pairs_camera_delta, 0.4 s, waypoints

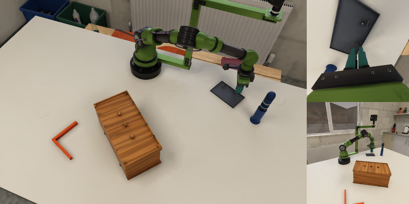R 426 -63 1241, 6 59 81, 20 -80 57, 10. Camera 1014, 1 -58 -82

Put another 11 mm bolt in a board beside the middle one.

position x=-30 y=+6 z=+22 rotation rx=+0.0 ry=+3.4 rz=+4.6
